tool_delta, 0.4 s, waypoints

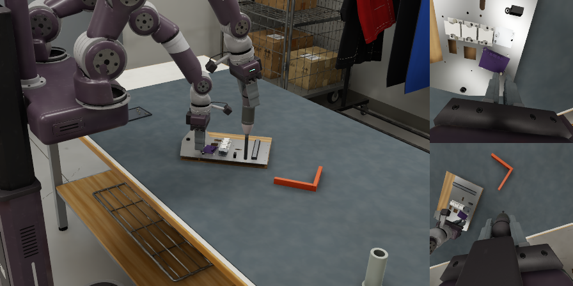R 112 543 1350, 24 97 11, 43 0 -90, 36. L -32 798 1563, -1 100 0, -17 0 -99, 14. Base. Camera 845, 1 45 89, 100 -2 0

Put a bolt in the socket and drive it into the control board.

R500500499500500500491 L500499507500501500504 B500500500
